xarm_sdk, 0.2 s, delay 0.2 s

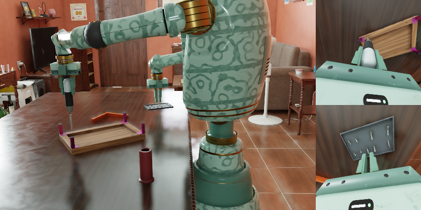R 425 -376 47, -1 1 -100, -80 -60 0, 9. L 609 166 203, 1 -1 -100, -95 -30 0, 32. Base. Camera -226 1250 483, 36 -90 -26, -93 -37 -3
right.set_servo_cartesian([425.5, -375.9, 47.3, 179.9, 0.7, -53.2])
right.set_gripper_position(73)
left.set_servo_cartesian([609.3, 166.0, 203.2, -179.9, -0.7, -72.5])
left.set_gripper_position(247)
base.move(0.0, 0.0, 0.0)

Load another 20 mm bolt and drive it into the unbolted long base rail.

right.set_servo_cartesian([425.4, -376.0, 47.3, 180.0, 0.7, -53.2])
right.set_gripper_position(75)
left.set_servo_cartesian([609.0, 165.9, 195.6, -179.8, -1.0, -72.5])
left.set_gripper_position(170)
base.move(0.0, -0.1, 0.0)
